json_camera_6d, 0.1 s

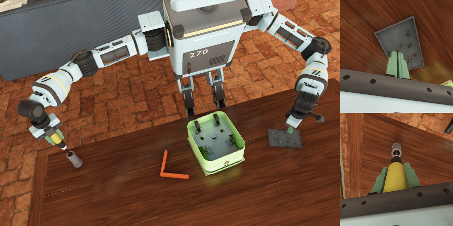R -502 117 1128, 13 62 77, 72 -59 36, 36. L 571 80 1201, 8 63 77, -68 61 -42, 2. Base. Camera 1862, -13 -63 -77
{"right": {"position": [-0.502, 0.117, 1.128], "rotation": [-0.678, -0.510, 0.529, 0.723, -0.591, 0.357], "gripper": 0.036}, "left": {"position": [0.571, 0.080, 1.201], "rotation": [0.733, 0.490, -0.472, -0.675, 0.605, -0.422], "gripper": 0.002}, "base": [0.000, 0.000, 0.000]}

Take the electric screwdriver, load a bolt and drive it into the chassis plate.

{"right": {"position": [-0.501, 0.086, 1.088], "rotation": [-0.678, -0.508, 0.531, 0.723, -0.593, 0.355], "gripper": 0.026}, "left": {"position": [0.557, 0.079, 1.193], "rotation": [0.890, 0.346, -0.298, -0.456, 0.704, -0.545], "gripper": 0.000}, "base": [0.000, 0.000, 0.000]}
